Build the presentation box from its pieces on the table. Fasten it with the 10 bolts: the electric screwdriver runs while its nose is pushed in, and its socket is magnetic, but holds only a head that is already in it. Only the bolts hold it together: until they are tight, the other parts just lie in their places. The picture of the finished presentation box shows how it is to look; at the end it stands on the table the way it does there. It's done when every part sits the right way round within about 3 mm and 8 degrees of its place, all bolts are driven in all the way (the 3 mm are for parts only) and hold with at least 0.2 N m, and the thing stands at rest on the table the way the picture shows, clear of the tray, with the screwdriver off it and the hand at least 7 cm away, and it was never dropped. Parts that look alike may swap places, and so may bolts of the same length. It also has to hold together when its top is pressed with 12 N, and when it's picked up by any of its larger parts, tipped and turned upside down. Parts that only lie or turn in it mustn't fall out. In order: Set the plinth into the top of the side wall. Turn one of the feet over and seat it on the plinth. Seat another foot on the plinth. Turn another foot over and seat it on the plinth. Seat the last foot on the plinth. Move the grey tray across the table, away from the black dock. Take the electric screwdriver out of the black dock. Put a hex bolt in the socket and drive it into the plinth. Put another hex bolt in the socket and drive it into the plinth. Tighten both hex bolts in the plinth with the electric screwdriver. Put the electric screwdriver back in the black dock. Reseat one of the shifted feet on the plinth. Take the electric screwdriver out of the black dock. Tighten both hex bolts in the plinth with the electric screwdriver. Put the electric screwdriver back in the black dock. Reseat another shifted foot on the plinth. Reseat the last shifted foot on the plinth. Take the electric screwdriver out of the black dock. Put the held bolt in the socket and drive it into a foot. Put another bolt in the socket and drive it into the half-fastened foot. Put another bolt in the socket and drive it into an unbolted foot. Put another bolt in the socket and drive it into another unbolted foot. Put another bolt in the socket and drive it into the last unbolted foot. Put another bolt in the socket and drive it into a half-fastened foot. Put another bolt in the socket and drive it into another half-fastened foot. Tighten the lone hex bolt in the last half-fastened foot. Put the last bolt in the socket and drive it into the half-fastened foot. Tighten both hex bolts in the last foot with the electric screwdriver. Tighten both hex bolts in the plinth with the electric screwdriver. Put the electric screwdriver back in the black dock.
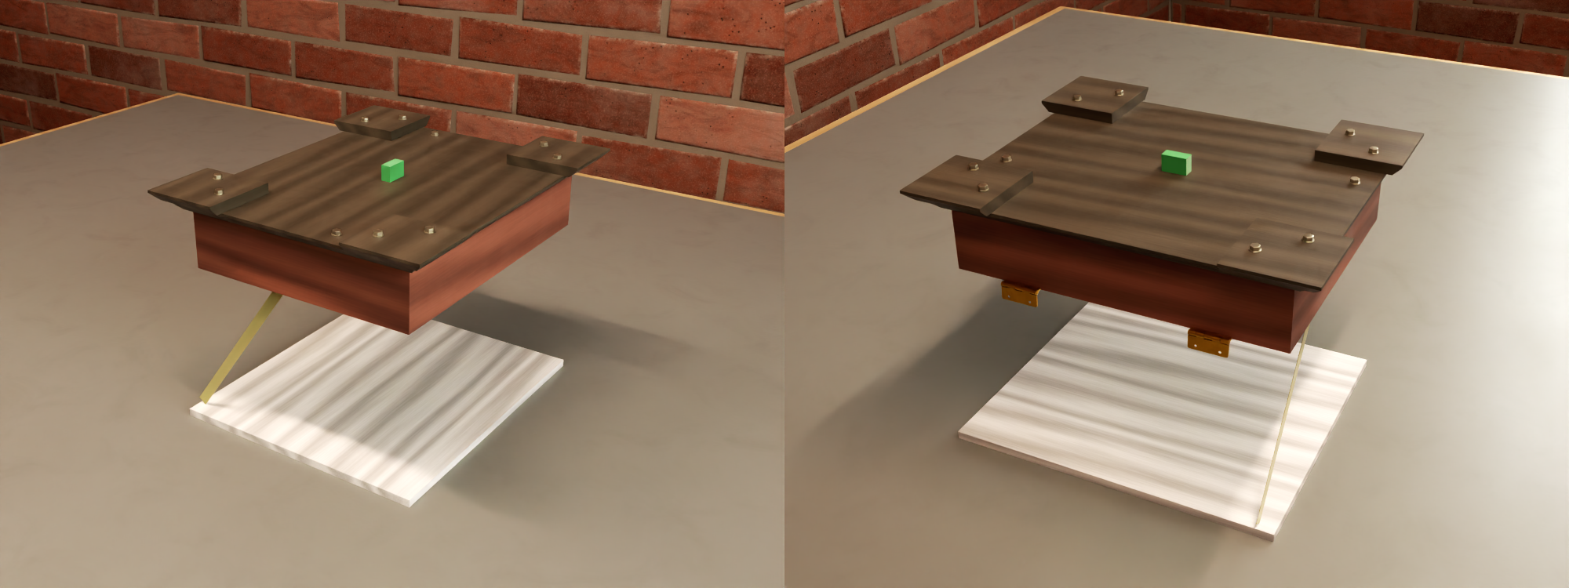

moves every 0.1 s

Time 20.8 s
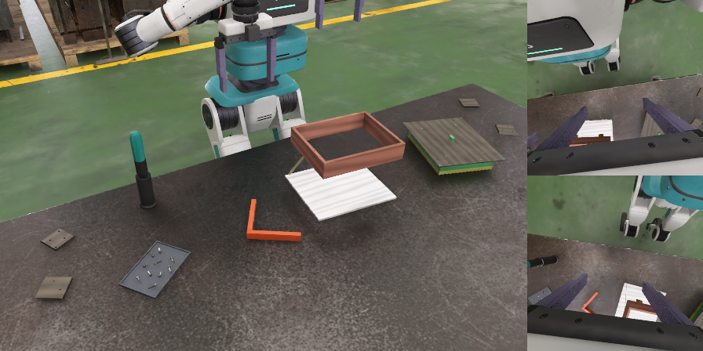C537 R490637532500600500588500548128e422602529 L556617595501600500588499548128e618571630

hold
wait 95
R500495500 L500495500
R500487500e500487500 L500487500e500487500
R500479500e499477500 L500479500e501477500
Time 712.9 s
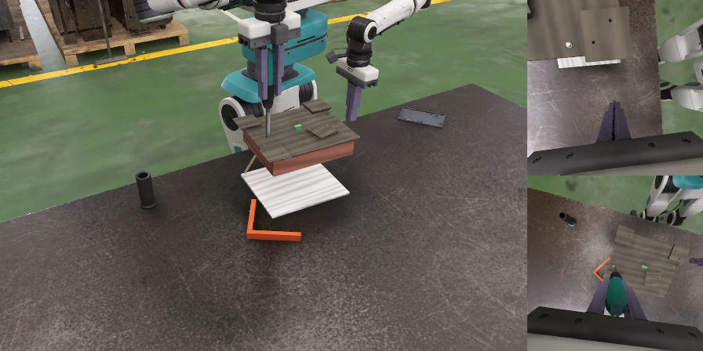C537 R504622487500600500582500557027e438577515 L565673551500600500452500588002e615597607

hold
hold
hold
hold
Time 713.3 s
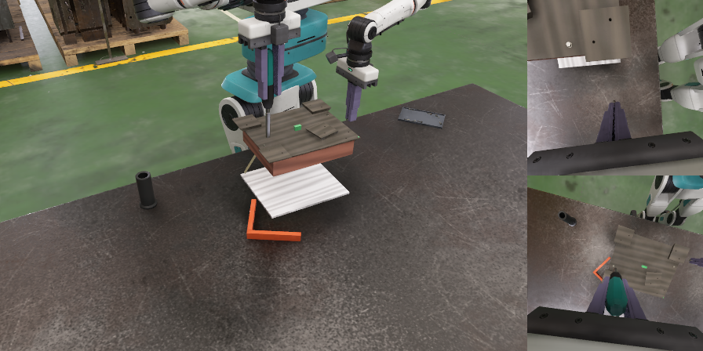C537 R504622487500600500582500557027e438577515 L565673551500600500452500588002e615597607

hold
hold
hold
L501500501
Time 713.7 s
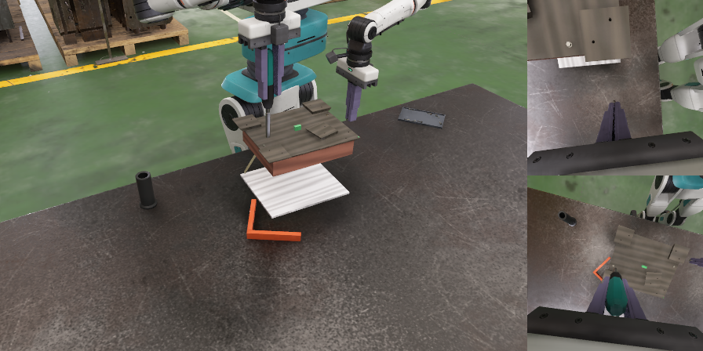C537 R504622487500600500582500557027e438577515 L565673551500600500452500588002e615597607

R500496501 L503500503
R501493502500503500500 L505499505
R503491503500509500500 L509498509
R506492506500518501500e505492499 L513499513
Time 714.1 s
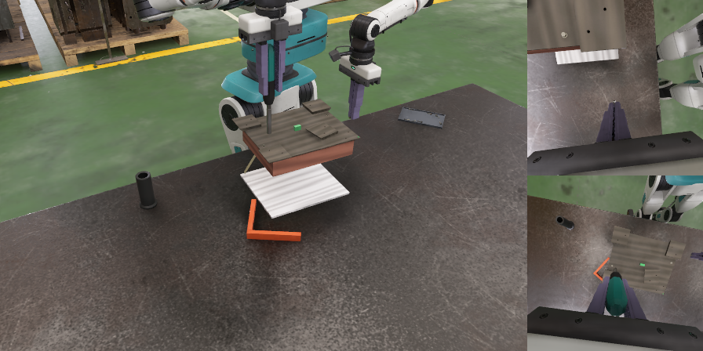C537 R505619488500600500588500548027e438577515 L568673554500600500452500588002e617597609

R511494509500529501500 L517500517
R515496512500538500500 L518501519
R516499516501544499500 L518501519
R516500517501547499500 L518501518
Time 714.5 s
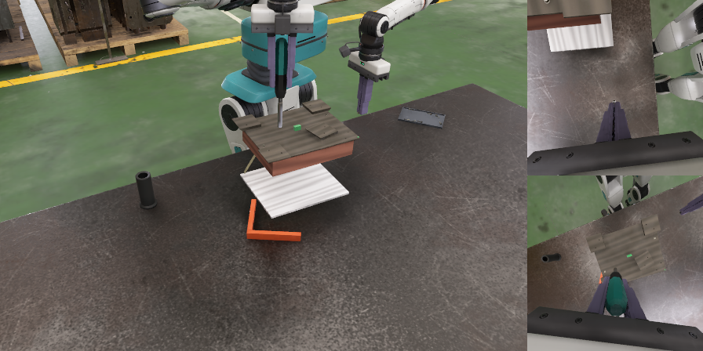C537 R511619494500600500599500490027e442574514 L576673562500600500452500588002e625596617

R518499516500548500500 L516500517
R519499516500548500500e512490496 L513500514
R519500516500548500500 L510500509
R519500516500548499500 L505500505
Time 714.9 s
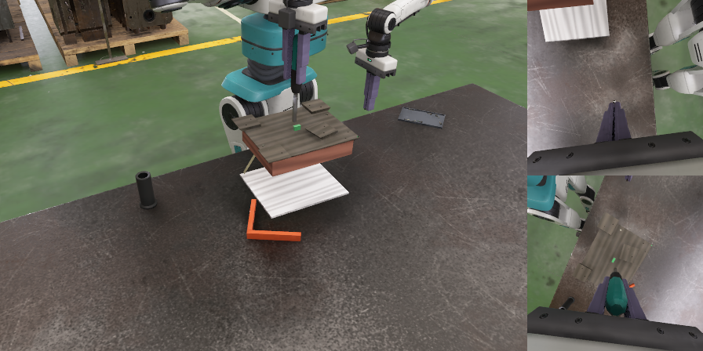C537 R519619500500600500567500426027e447571512 L581673568500600500452500588002e629595624

R518500516501548499500e513491498 L502500502501500499500
R518499516501548500500
R518498515500548500500
R518498515500548500500
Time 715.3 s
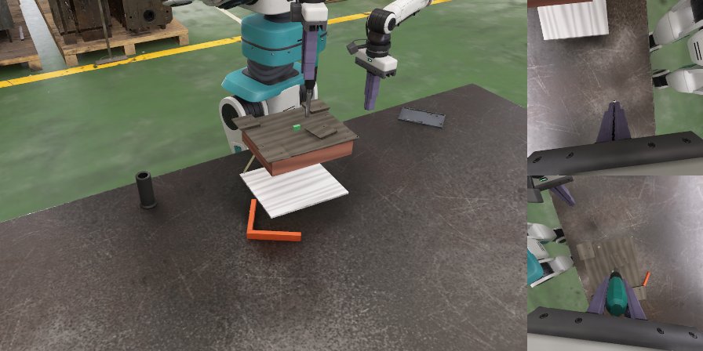C537 R527619507500600500500500400027e453567511 L581673568501600501452499588002e629595624

R517498515500548499500e513488501
R517499516500548499500
R517500516500548500500
R517500516500548500500
